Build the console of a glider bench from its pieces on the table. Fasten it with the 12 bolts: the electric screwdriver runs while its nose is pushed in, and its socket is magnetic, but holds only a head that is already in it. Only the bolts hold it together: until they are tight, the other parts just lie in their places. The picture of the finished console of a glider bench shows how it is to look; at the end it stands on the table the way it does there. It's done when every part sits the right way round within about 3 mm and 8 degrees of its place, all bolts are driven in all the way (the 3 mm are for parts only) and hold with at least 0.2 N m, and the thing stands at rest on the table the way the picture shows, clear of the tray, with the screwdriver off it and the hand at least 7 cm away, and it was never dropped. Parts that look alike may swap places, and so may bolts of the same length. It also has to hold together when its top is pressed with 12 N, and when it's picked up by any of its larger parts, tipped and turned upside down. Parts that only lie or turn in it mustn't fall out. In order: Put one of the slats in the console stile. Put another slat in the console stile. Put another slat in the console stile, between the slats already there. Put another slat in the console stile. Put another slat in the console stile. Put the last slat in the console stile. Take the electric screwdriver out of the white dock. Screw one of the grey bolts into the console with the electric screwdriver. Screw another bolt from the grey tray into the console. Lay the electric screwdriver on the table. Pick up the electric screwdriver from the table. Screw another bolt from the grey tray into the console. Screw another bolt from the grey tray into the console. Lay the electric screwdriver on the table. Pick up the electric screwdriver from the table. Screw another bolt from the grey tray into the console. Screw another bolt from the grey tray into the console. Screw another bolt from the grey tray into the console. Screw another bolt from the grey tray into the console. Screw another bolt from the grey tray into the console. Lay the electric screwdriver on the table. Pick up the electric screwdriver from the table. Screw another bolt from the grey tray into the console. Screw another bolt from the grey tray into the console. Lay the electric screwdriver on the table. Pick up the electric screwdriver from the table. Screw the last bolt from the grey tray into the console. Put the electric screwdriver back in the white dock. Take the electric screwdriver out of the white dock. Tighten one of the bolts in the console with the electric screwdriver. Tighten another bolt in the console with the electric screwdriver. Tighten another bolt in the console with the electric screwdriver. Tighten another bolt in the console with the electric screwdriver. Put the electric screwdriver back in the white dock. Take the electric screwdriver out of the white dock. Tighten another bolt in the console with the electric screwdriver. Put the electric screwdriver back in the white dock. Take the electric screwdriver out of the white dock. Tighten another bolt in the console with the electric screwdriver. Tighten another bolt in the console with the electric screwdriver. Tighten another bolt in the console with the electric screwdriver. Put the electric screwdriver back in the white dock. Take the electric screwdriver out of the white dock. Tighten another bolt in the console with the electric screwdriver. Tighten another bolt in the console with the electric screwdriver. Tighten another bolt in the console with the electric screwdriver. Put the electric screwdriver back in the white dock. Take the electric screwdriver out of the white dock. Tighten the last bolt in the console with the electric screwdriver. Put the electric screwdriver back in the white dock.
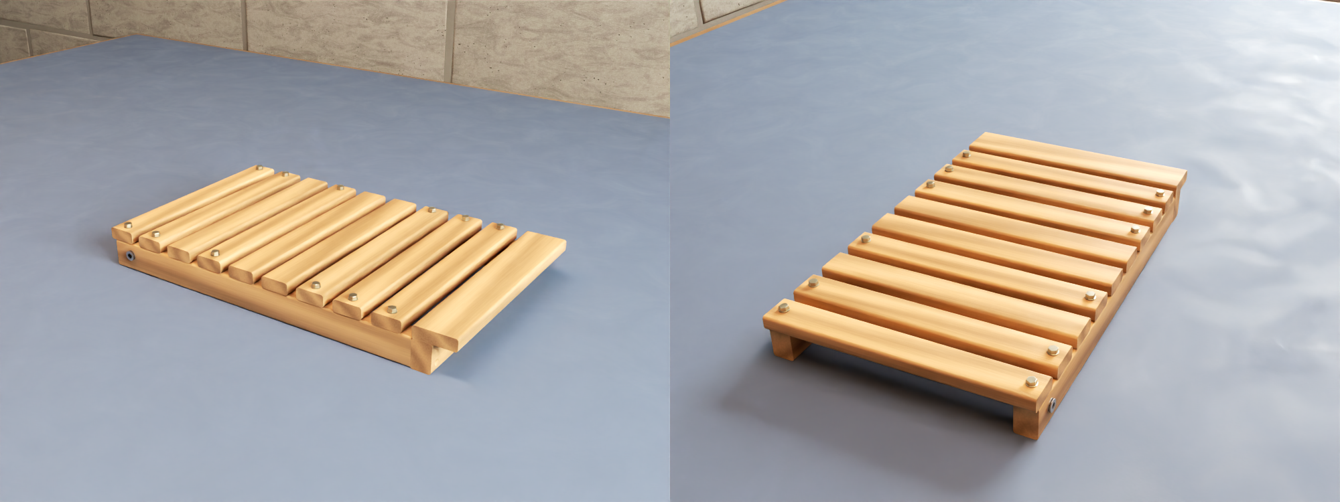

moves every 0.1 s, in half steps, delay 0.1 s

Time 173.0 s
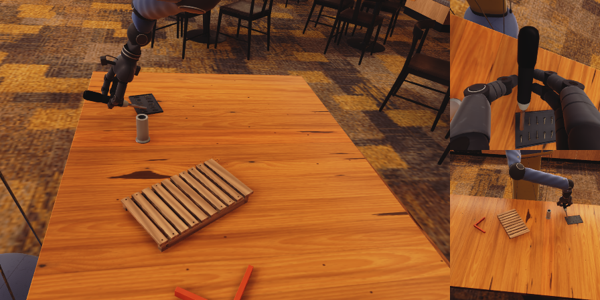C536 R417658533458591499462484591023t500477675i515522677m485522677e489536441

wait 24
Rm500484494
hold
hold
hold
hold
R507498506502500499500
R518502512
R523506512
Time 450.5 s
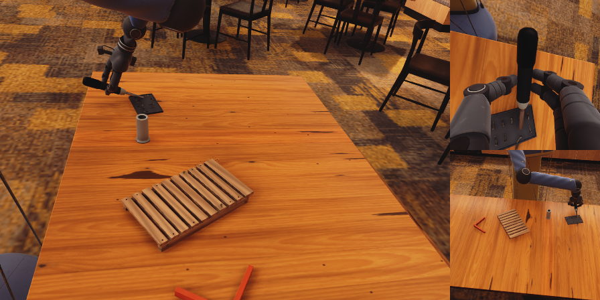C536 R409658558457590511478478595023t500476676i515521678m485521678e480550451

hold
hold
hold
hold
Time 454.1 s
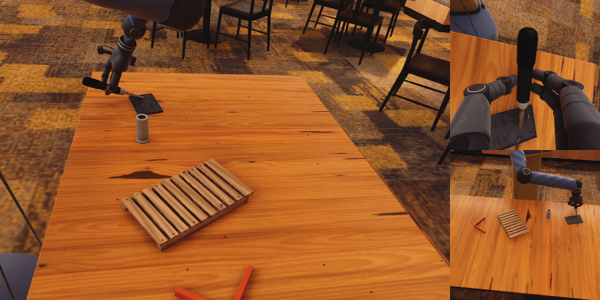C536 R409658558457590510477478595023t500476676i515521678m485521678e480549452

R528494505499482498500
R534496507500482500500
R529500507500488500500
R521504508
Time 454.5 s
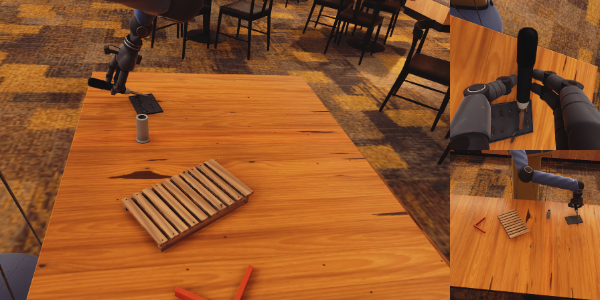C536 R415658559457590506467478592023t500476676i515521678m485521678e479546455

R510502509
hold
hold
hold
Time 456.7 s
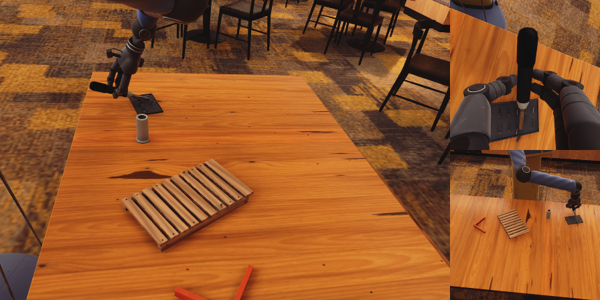C536 R415658553457590507465477591023t500476676i515521678m485521678e483546447

R477492477514506507500
R485494485509504507500
R493496494
hold
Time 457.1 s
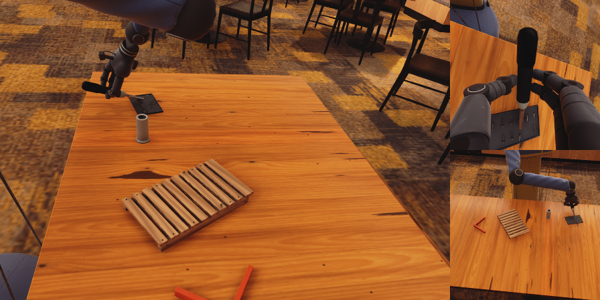C536 R411657549454587515470469590023t500476676i515521678m485521678e486550439

R496498502500500500500
R497496499
hold
hold
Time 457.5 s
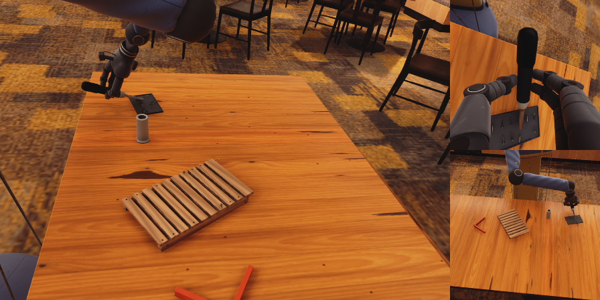C536 R411657549453587515470468590023t500476676i515521678m485521678e486551438

hold
hold
hold
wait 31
R505498511500506500500
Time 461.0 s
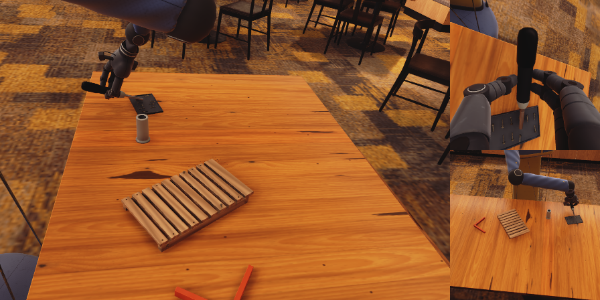C536 R411657549453587515470468590023t500476676i515521678m485521678e486551438

R514500522500512500500
R520504522500510500500e498500505
R522508517
R515506509
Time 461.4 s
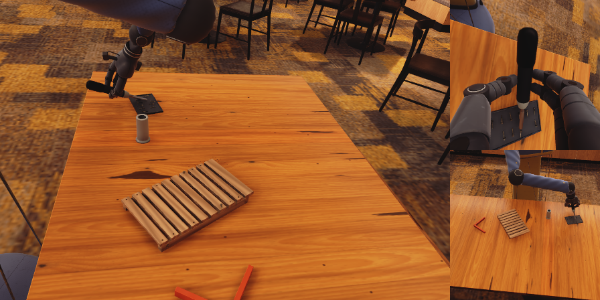C536 R415658553454587518476468592023t500476676i515521678m485521678e485551439

Rm500482493
hold
hold
hold
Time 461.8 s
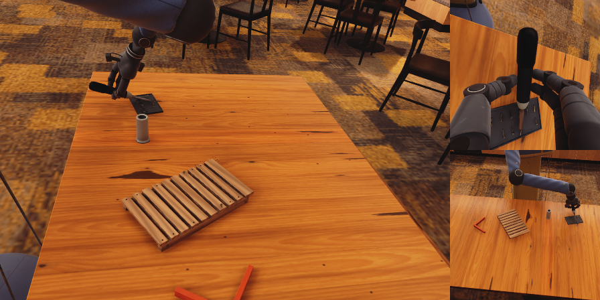C536 R416659553454587518476468592023t500476676i515521678m485521678e485551439

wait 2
R501496502
R502496504
R503496503
R503498503
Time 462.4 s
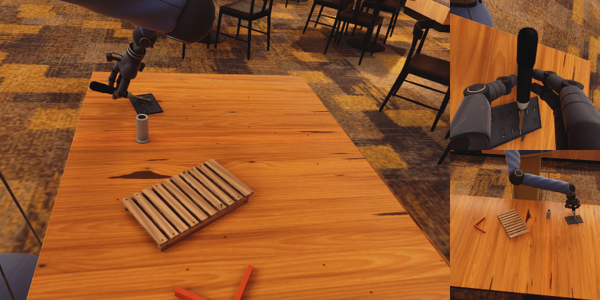C536 R417659554454587518476468592023t500476676i515521678m485521678e485551439

R503500503
R501502502
hold
R499498498
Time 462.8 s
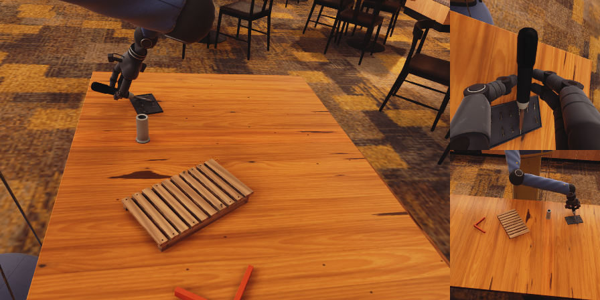C536 R418660554454587518476468592023t500476676i515521678m485521678e485551439

hold
hold
hold
R499498503
hold
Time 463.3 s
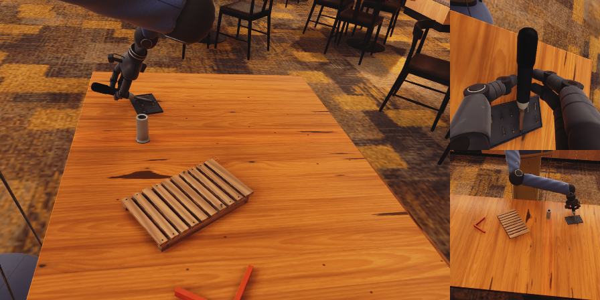C536 R418660554454587518476468592023t500476676i515521678m485521678e485551439

R499496503
hold
R499496498
hold
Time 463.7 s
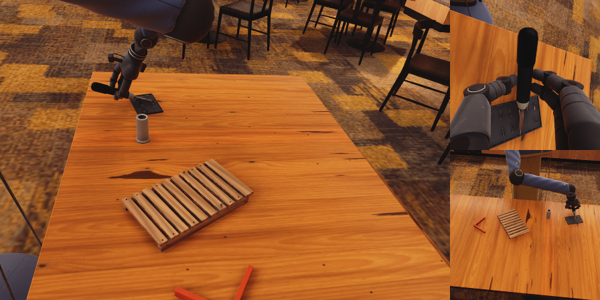C536 R418660554454587518476468592023t500476676i515521678m485521678e485551439

hold
hold
hold
hold
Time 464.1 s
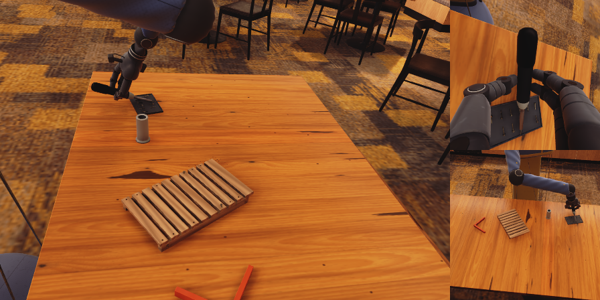C536 R418660554454587518476468592023t500476676i515521678m485521678e485551439

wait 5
R501496502
hold
hold
R500498500
hold
hold
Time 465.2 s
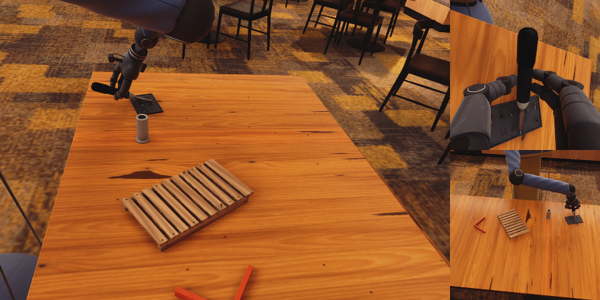C536 R418660554454587518476468592023t500476676i515521678m485521678e485551439

hold
R496496500
R490494498
R479492492504502500500
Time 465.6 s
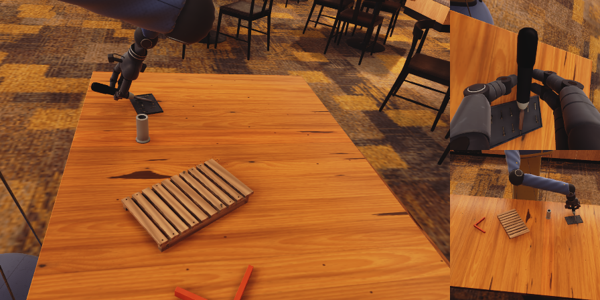C536 R418660554454587518476468592023t500476676i515521678m485521678e485551439

R470490487510504504500
R472490486513506505500
R481490491513506505500
R489492494509504505500
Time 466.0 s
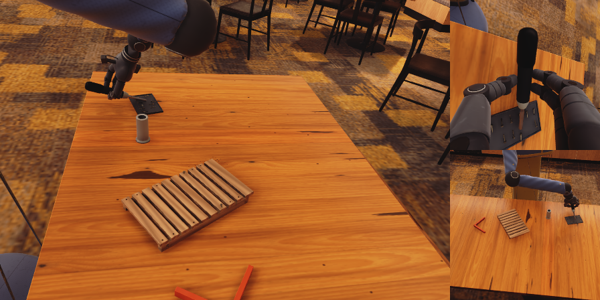C536 R412659551453584526480461590023t500476676i515521678m485521678e487555432

hold
hold
hold
hold
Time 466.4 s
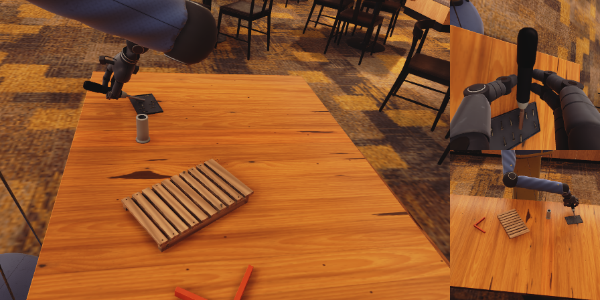C536 R412658551452583529481458589023t500476676i515521678m485521678e487557428

hold
hold
hold
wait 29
R502496504
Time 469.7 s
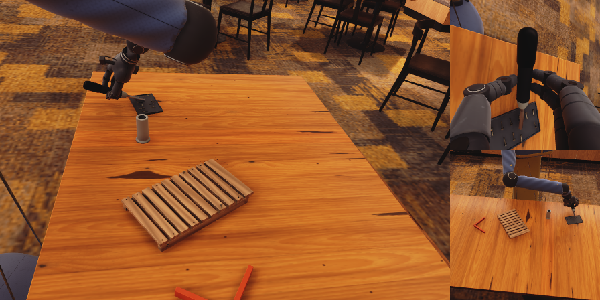C536 R412658551452583529482458589023t500476676i515521678m485521678e487557428

R513494510
R521496513500502500500e503490507
R520504511
R513506505
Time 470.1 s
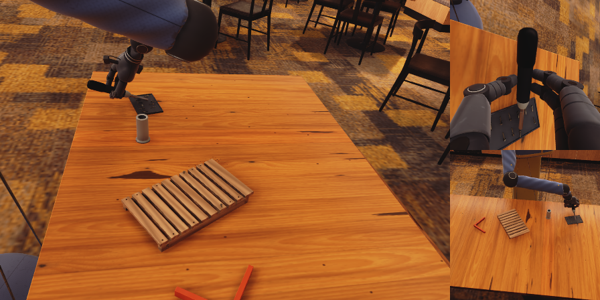C536 R415658553452583529482458589023t500476676i515521678m485521678e487556428

R505502502
hold
hold
hold
hold
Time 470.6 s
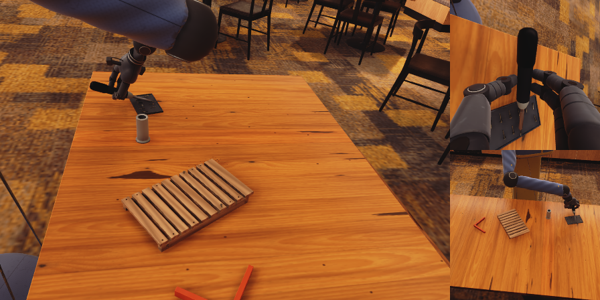C536 R417659553452583529482458589023t500476676i515521678m485521678e487556429

hold
R499496503
R502496504
R503498501
R503502501
hold
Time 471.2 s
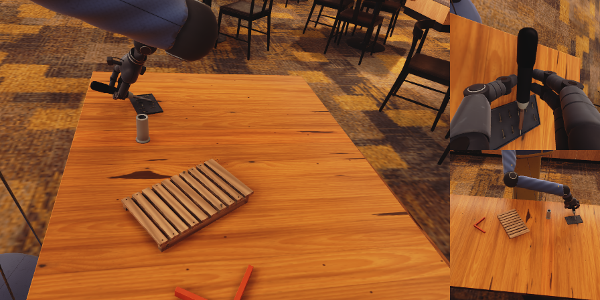C536 R418660554452583529482458589023t500476676i515521678m485521678e487557429

R501498497
hold
Ri500484493
R499496503
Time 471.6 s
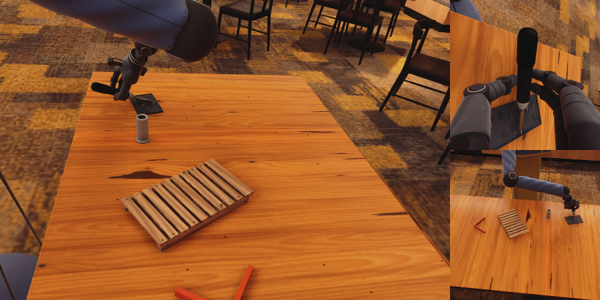C536 R418660554452583529482458589023t500476676i515521678m485521678e487557429

R500498504
Ri500484494m500483494
R499498503
R500496500
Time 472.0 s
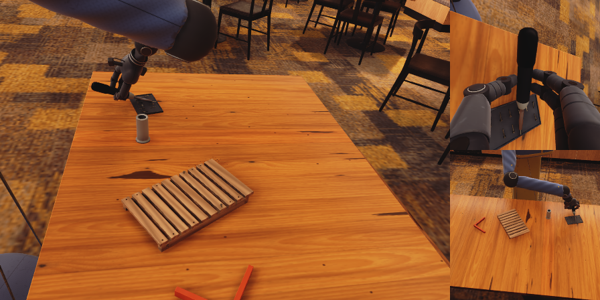C536 R418660554452583529482458589023t500476676i515521677m485521678e487557429

hold
hold
hold
hold
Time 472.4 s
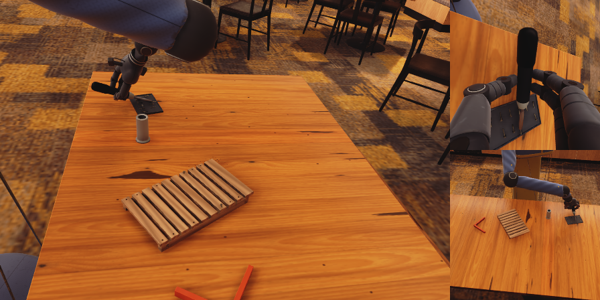C536 R418660554452583529482458589023t500476676i515521677m485521678e487557429

hold
hold
hold
hold
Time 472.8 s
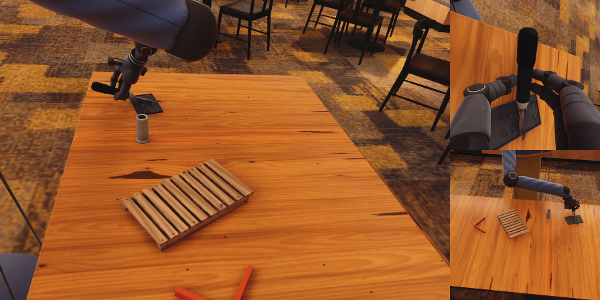C536 R418660554452583529482458589023t500476676i515521677m485521678e487557429

hold
R497498499
R492496497
R487494495502500499500
R476490489507502501500
R470490485511504506500
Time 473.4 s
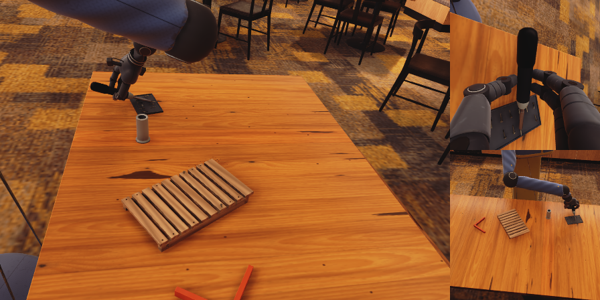C536 R417660553452583530482458589023t500476676i515521677m485521678e487557428

R475490487514506507500
R484490494513506505500
R490494498
hold
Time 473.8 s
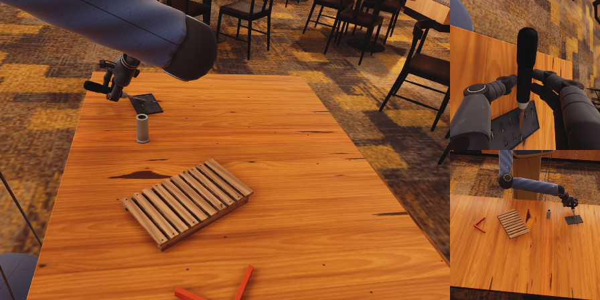C536 R412658551450578539487449585023t500476676i515521677m485521678e488563418

hold
hold
R499496498
hold
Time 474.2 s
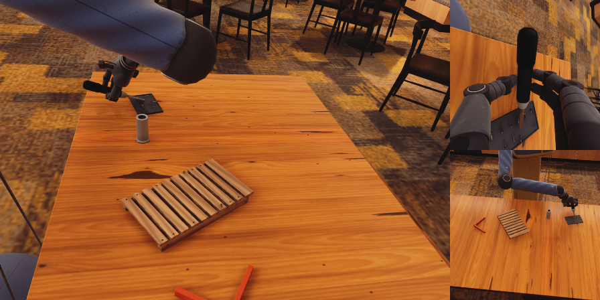C536 R412658551450577539488449585023t500476676i515521677m485521678e488563418

hold
hold
hold
hold
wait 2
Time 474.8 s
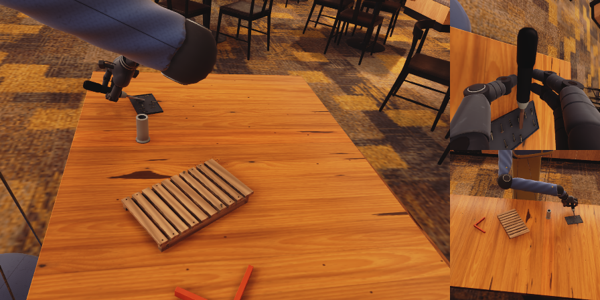C536 R412658551450577539488449585023t500476676i515521677m485521678e488563418

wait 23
R507494497500494500500
R521492493499488498500e510474509
R529496496499488498500
R524506505
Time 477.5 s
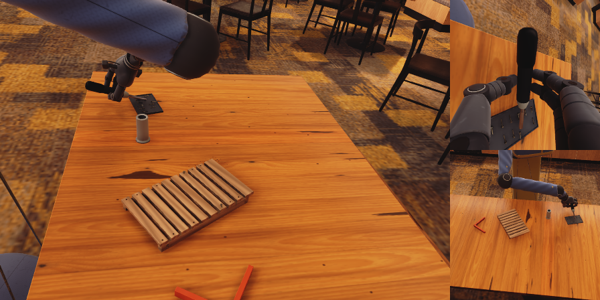C536 R416658550448578536482449584023t500476676i515521677m485521678e489559419

R514508507
hold
hold
hold
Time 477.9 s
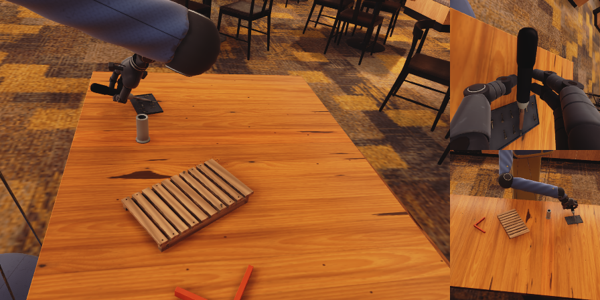C536 R418659551448578536482449584023t500476676i515521677m485521678e489560420

hold
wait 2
R501496502
R503498503
R503502503
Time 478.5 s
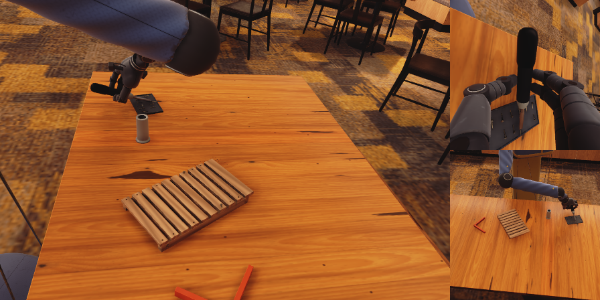C536 R419659551448578536482449584023t500476676i515521677m485521678e489560420

R501502502
R501500502
hold
R500498500
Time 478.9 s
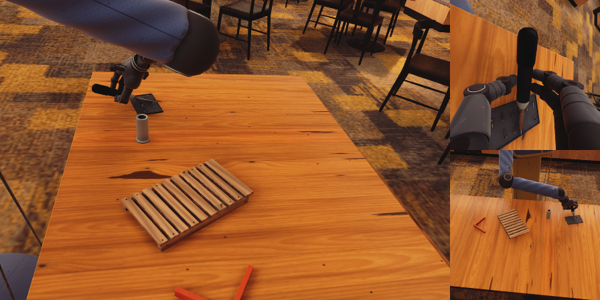C536 R419660551448578536482449584023t500476676i515521677m485521678e489560420

hold
R499496503
R498496505
hold
hold
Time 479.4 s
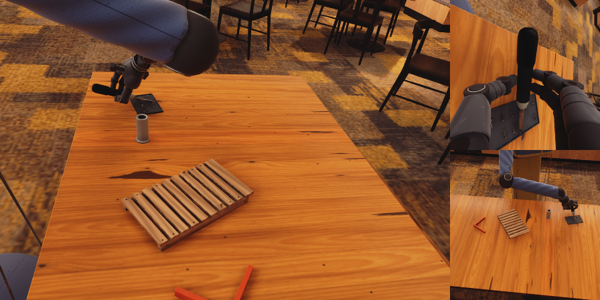C536 R419660552448578536482449584023t500476676i515521677m485521678e488560420

R500498500
R501498497
hold
Ri500485494m500482493
